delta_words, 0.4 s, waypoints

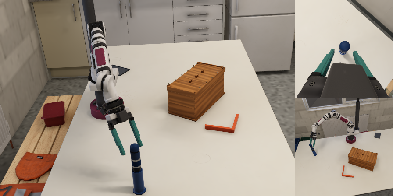R -116 788 1051, 30 87 -40, -80 0 -60, 62. Camera 975, -4 49 87, 100 8 0

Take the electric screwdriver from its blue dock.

R right 2 down 4 near 2 tipaway 0 close 12
